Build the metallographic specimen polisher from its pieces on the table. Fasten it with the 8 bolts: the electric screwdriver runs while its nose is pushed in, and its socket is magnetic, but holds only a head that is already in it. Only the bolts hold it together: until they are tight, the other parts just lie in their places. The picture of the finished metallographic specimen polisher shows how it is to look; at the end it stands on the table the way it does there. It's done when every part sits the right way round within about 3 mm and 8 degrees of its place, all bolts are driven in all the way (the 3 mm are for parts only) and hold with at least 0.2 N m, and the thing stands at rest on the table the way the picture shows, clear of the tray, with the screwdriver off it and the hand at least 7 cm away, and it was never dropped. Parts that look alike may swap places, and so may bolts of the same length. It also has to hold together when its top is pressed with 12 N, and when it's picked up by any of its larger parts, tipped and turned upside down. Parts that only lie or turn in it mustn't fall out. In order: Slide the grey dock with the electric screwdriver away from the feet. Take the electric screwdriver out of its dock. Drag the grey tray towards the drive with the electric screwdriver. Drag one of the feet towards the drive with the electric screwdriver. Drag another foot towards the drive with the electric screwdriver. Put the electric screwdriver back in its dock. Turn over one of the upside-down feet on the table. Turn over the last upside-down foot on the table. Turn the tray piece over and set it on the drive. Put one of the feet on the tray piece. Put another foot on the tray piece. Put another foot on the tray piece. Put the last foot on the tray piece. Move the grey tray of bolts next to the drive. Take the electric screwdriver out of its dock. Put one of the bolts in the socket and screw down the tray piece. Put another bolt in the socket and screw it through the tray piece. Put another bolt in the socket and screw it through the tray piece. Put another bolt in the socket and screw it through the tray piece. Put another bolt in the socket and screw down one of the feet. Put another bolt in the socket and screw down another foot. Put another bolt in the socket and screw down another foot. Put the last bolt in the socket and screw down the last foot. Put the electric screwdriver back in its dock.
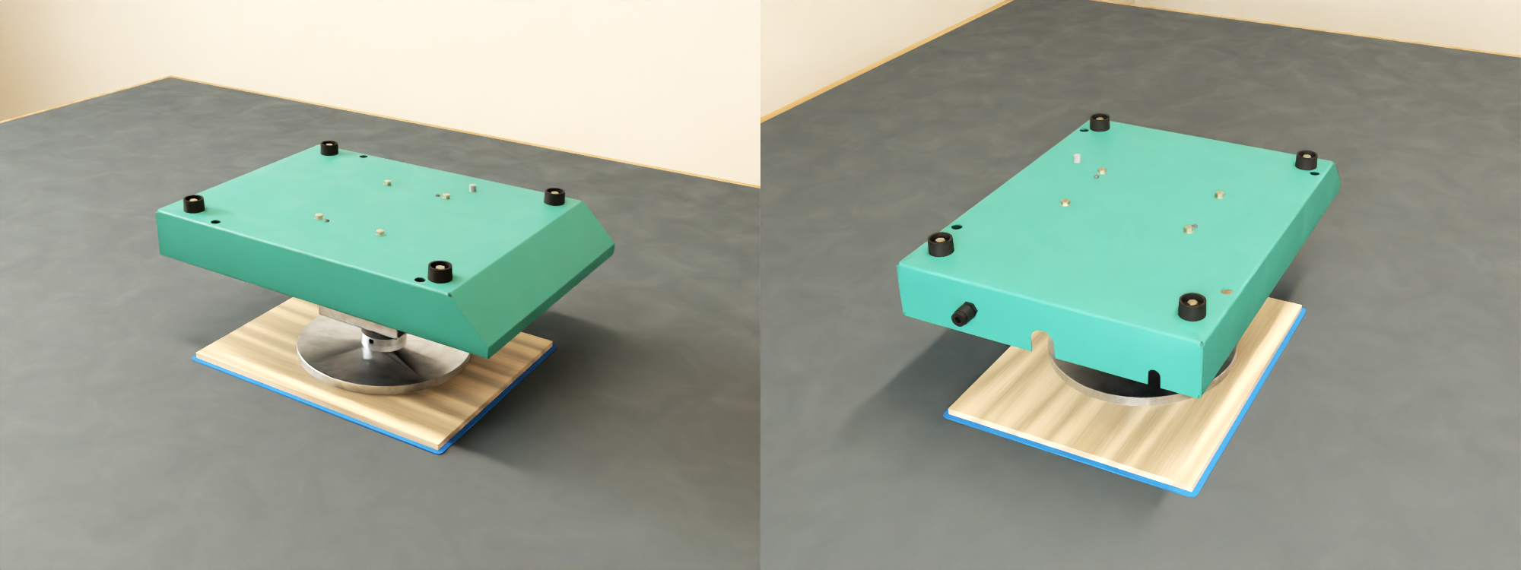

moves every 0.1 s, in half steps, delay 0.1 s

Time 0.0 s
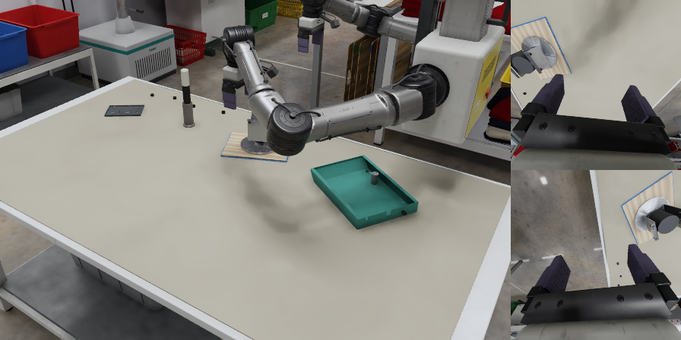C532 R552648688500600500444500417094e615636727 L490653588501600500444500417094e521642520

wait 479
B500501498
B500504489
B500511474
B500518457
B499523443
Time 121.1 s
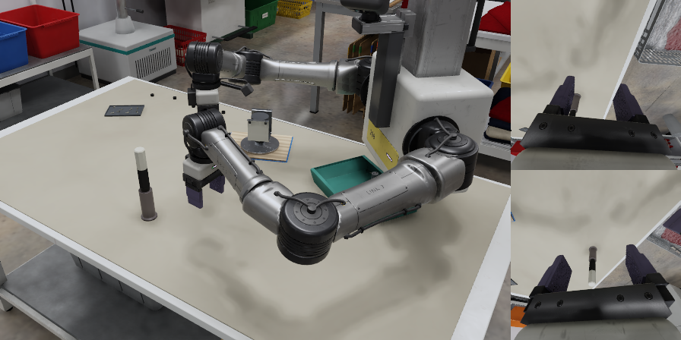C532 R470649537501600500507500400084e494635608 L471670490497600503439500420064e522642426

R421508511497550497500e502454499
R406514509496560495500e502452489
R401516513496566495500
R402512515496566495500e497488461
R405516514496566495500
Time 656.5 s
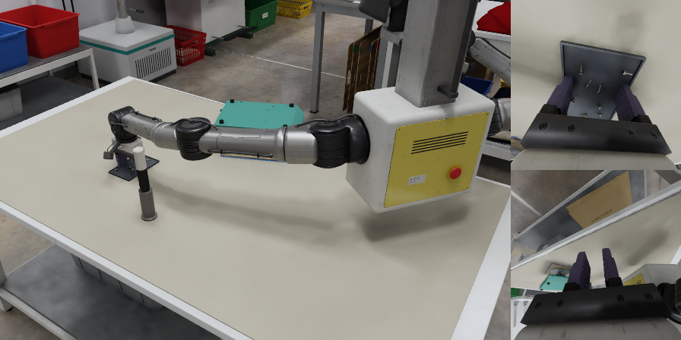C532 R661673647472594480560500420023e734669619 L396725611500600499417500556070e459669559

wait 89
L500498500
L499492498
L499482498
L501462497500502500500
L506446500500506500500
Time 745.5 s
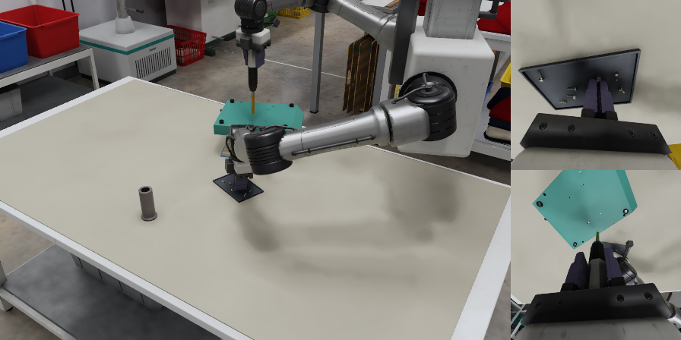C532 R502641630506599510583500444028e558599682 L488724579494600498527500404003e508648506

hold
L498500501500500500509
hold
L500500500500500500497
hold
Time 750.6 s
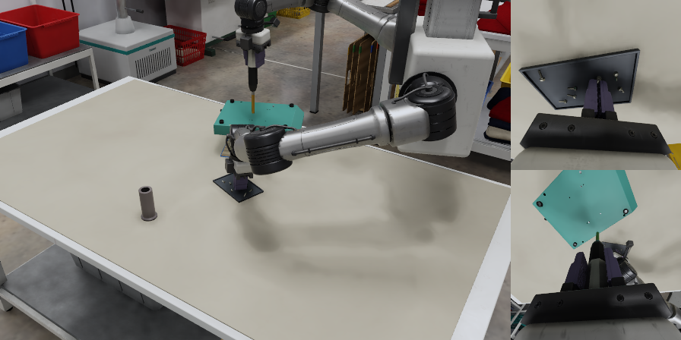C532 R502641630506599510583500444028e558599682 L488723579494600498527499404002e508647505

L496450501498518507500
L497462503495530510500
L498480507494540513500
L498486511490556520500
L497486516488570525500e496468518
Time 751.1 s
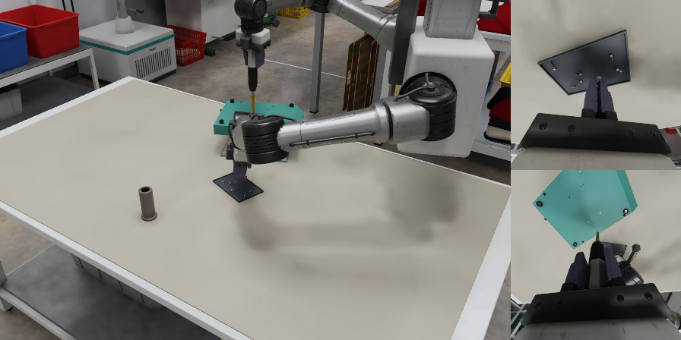C532 R502641630506599510583500444028e558599682 L488714579487599497507498400002e506640505

L497484516483580529500
L501484515479584531500
L503486514473584533500e498460526
L503488514469584534500
L503488516466582535500
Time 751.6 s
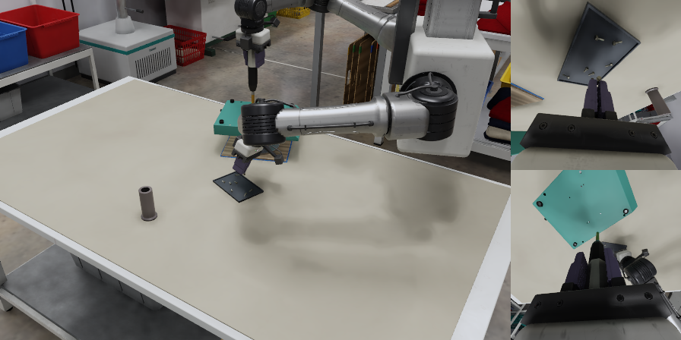C532 R502641630506599510583500444028e558599682 L488710583460592500443475422002e505631510

L506490513464580536500e503458539
L507490508460576537500e504470530
Re500502500 L506492504458574538500e501500510
L505494502454572539500e500522494
L503494501451570542500e499532484
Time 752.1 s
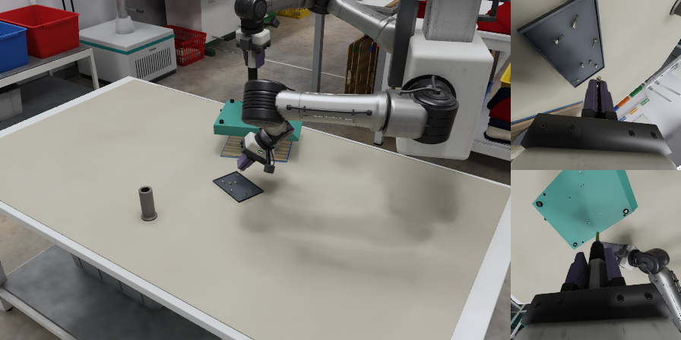C532 R502641630506599510583500444028e558600681 L489708586435575510424436491002e506624517

L501502497450566545500e499546479
L502498495449564547500e500550468
L499498492446560551500e500544470
R499496498 L495498493444556553500e502546470
R496500489 L492498494443552556500e506552462
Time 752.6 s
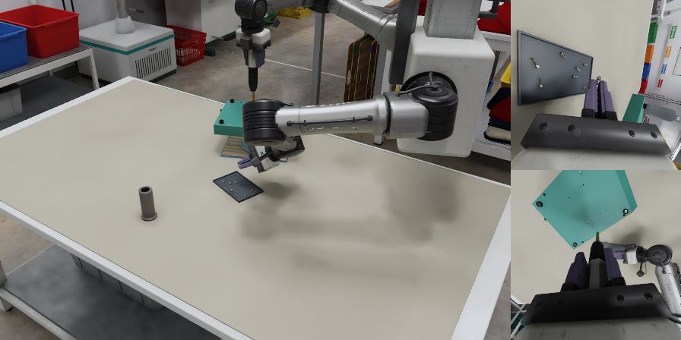C532 R502641630506599510583500444028e558599682 L490707585419553524470426561002e505634511

R490502472 L491496493442550558500e508554455
R484508448 L489496491442544558500e510548454
R478512431 L486496490446538557500e509544459
R472512419 L487492492454530552500e509530465
R469516411 L490494495462524543500e508526470
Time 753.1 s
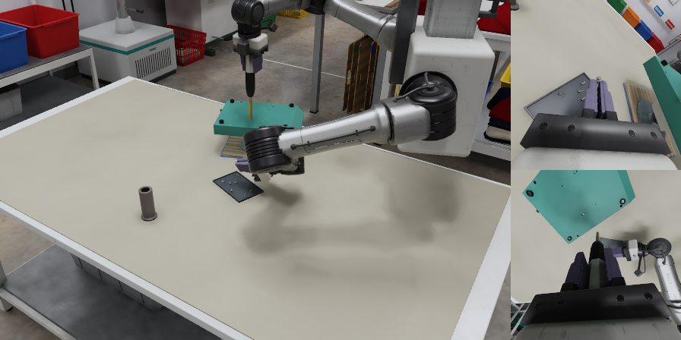C532 R499643620506599510583500444028e552599675 L487706583412526540532470590002e507646501

R467514410 L492496496473516531500e509520476
R467516410 L495500498483510519500e506520481
R468512409 L497500499493504509500
R471512411
R479516427 L501498502
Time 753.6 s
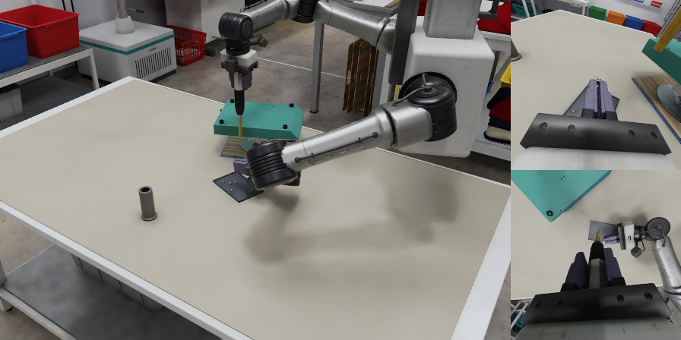C532 R491647596507599510583500444028e539601655 L485705582413514548548500588002e509652495

R487526450e480510456
R493528473
R497524491
hold
R501502502
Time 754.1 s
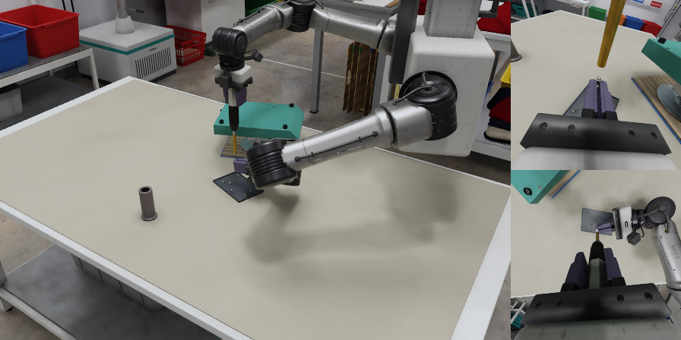C532 R487654584506599510583500444028e534604644 L485705582413514548548500588002e509651496

hold
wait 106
R498500501
R499506503
R499514504
R499514504
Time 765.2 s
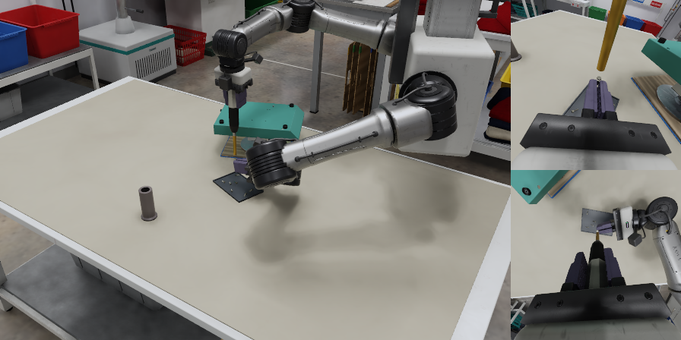C532 R487655585506599510583500444028e534605645 L485705582413514548548500588002e509651496

R499512503
R498508501
R500508500
R500506500
R501506502 L500498500501500502500
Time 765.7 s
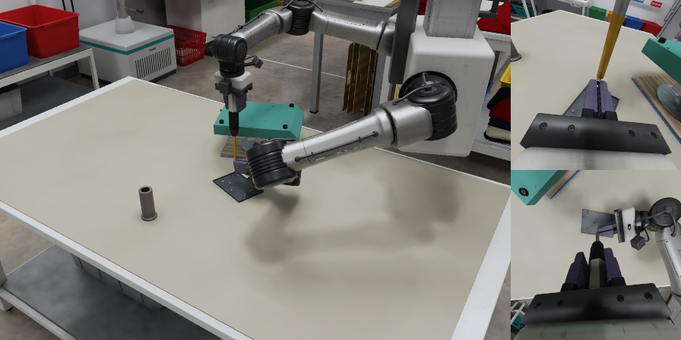C532 R487658585506599510583500444028e534607645 L486705582413514548548500588002e509651496

R501506502 L498496501502500506500
R500506500 L498496501505500507500
R502508499 L498496501505500509500
R500510500 L498496501505500509500
R500510500 L498496501505500509500
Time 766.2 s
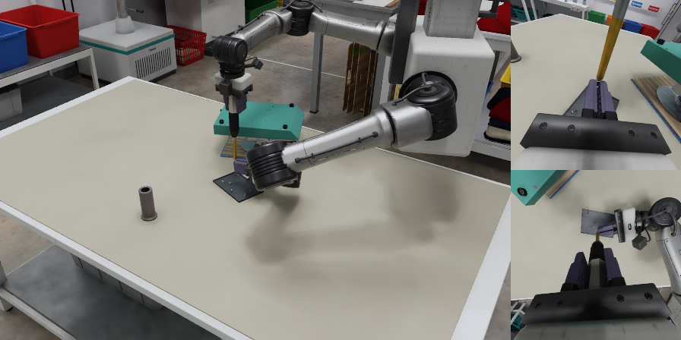C532 R487659586506599509583500444028e534607646 L485705582413510548548500588002e510653496

R500510500 L499494503503500508500
R500508500 L498494501502500506500
hold
R500506500 L500496500
R502506499
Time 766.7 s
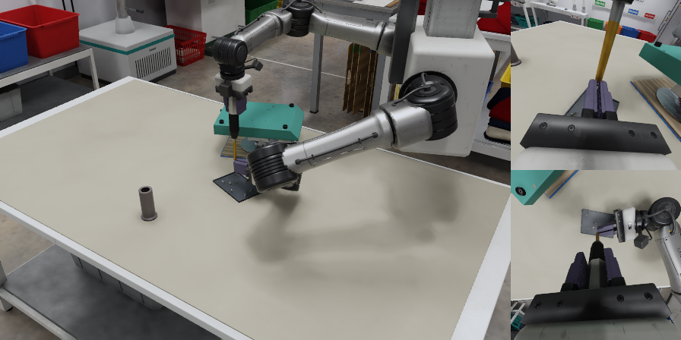C532 R487660585506599509583500444028e534608646 L485705582413506548548500587003e510654496

R504506499 L500496500500500500509
R504504501
R503504501
R500498500500500500500 L500500500
hold
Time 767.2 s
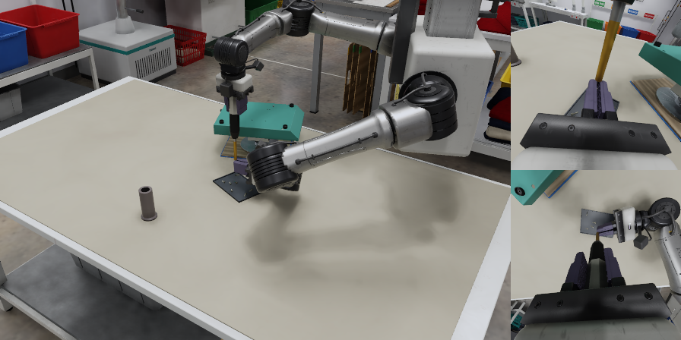C532 R488660585505599509583500444028e534608646 L485705582413506549549500587003e510654496

hold
hold
hold
L500498500
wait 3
R498502501 L498496501
R496502499502500499500 L496496501
hold
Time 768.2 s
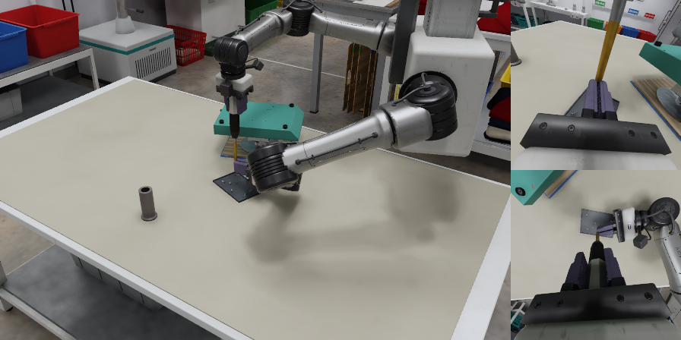C532 R488660585506599509583500444028e534608646 L485705582413506548549500587002e510654496

hold
L500496500
hold
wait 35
L500498500501500502514
L500498500501500502510
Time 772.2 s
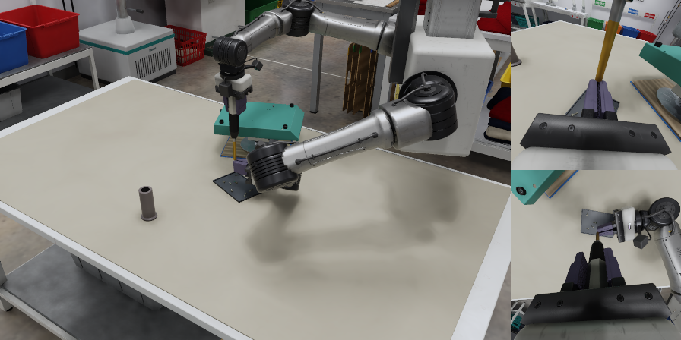C532 R487659585506599510583500444028e534608645 L485705582413506548549500587002e510654496

R501502502
hold
hold
hold
hold
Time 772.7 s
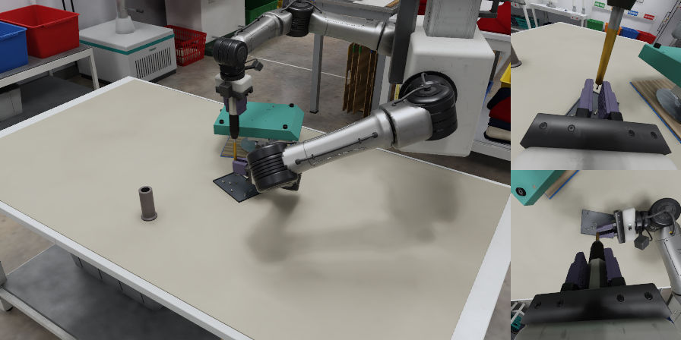C532 R487660585506599510583501444028e534608645 L485705582413505548549500587012e510654496

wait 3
R498492501
R498480501
R498474501
R497474499
R497482499
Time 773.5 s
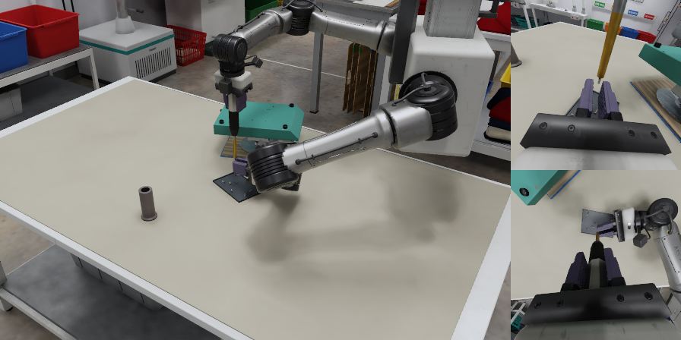C532 R487657585506599510583501444028e534606645 L485705582413505548549501587012e510654496

R500490500
hold
hold
hold
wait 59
R501494502
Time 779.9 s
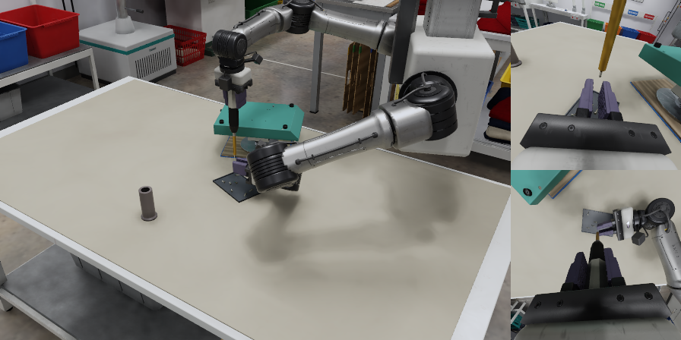C532 R487655585506599510583501444028e534606645 L485705582413505548549501587012e510654496

R503482509
R510468522
R513450538
R519440555
R526448569e534470562
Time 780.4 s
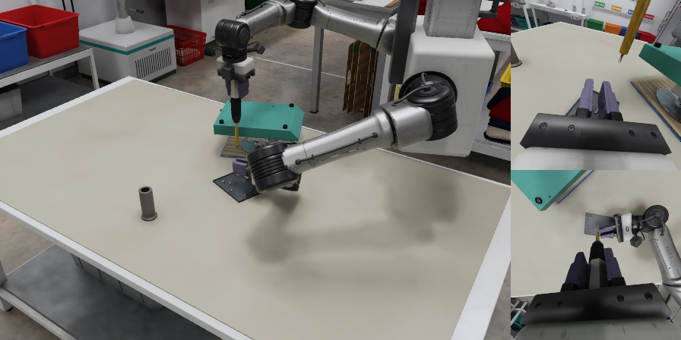C532 R489647591506599510583501444028e536603650 L485705582413505548549501587012e510654496

R533468582
R537488589
R539500592499500498500e552502582 L500500500501498497500
R537502593 L500500500500494487500
R536502591 L499502503498490475500
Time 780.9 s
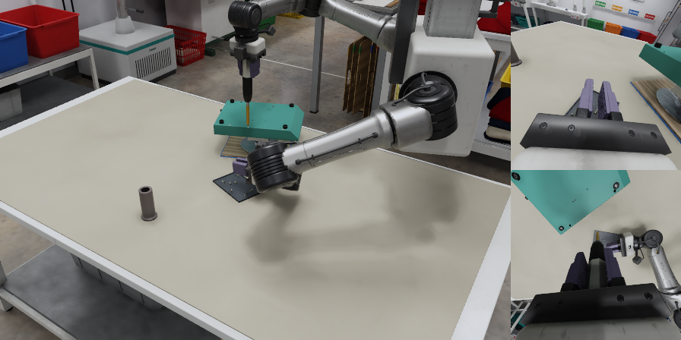C532 R498642614506599510583500444028e547599669 L485705582412507548548499588012e510654496

R534498592 L499504504497482461500
R535496594e563504567 L499506504497474444500e494484506
R534496592 L503506508498468429500
R533498588 L501506510502460421500
R531498584 L501506510509454416500
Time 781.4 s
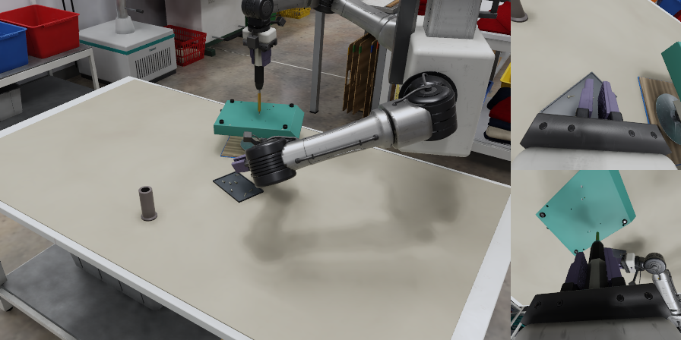C532 R508642638506599510583500444028e563601687 L485706584417549528523483596012e509651497

R532500580498500501500e563508546 L500506513514446419500
R529504572 L497506516518440424500
R524506562 L494506519523434431500
R517506543 L487508517524428436500
R511504526 L484508516523422445500e509522531
